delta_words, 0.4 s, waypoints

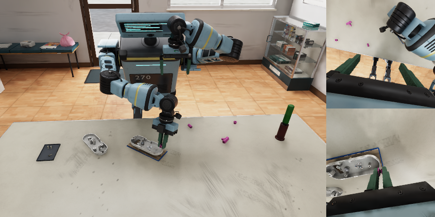R -2 715 809, -14 96 -24, 85 0 -53, 11. L 57 422 988, 0 100 0, -100 0 -6, 110. Camera 785, 0 54 84, 100 0 0

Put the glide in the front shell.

R down 19 tipnear 1 close 11 L right 0
